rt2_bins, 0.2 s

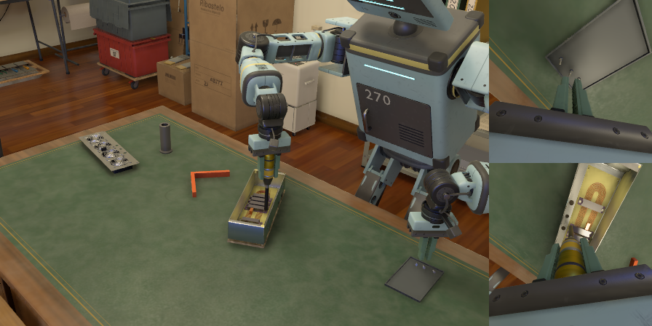R 548 -117 149, 2 2 -100, 89 -46 1, 32. L 417 331 42, 0 0 -100, 73 -69 1, 8. Base. Camera 1550 775 918, -62 -62 -48, -71 70 2

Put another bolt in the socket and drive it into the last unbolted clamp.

0 128 126 128 128 128 128 254 128 128 128 128 128 128 234 128 128 128
